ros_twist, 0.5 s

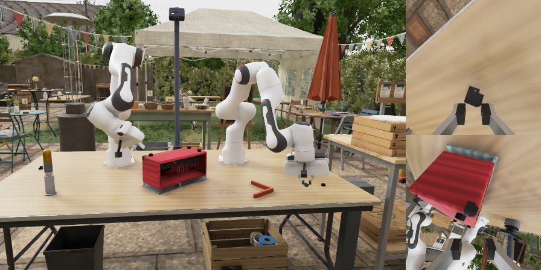R 431 -202 956, -19 72 -67, -76 -54 -36, 32. L 587 585 816, 9 12 -99, -52 -84 -15, 21. Camera 1767 -81 1281, -97 14 -19, 13 99 2

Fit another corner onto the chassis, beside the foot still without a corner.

right_twist: {linear: {x: 0.011, y: -0.208, z: 0.034}, angular: {x: -0.12, y: -0.09, z: 0.05}}
right_gripper: {position: 0.032}
left_twist: {linear: {x: -0.077, y: -0.158, z: 0.078}, angular: {x: -0.41, y: -0.09, z: 0.91}}
left_gripper: {position: 0.020}
